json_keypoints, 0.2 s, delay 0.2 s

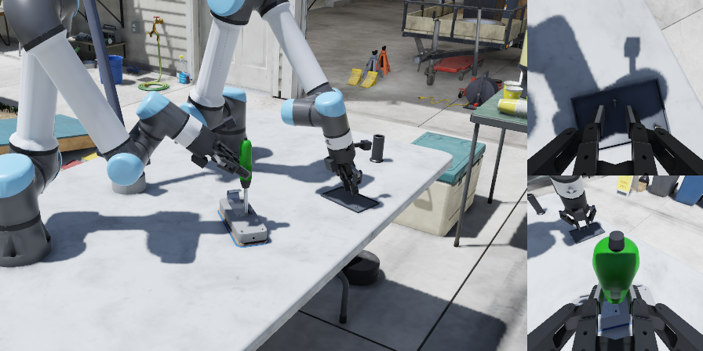R 414 5 167, 59 52 -61, 66 -75 1, 31. L 571 337 44, 16 30 -94, 88 -47 0, 30. Camera 1243 -1134 758, -51 76 -40, 83 56 2
{"right": {"points": [342.2, -57.5, 241.1, 396.5, 24.1, 167.2, 430.6, -14.4, 167.7]}, "left": {"points": [552.3, 300.5, 157.1, 593.2, 324.9, 44.1, 548.9, 348.2, 44.3]}}

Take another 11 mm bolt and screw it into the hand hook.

{"right": {"points": [339.2, -58.1, 239.5, 397.0, 20.0, 166.1, 424.6, -11.3, 166.5]}, "left": {"points": [552.3, 300.5, 157.1, 593.1, 325.0, 44.2, 548.9, 348.3, 44.3]}}
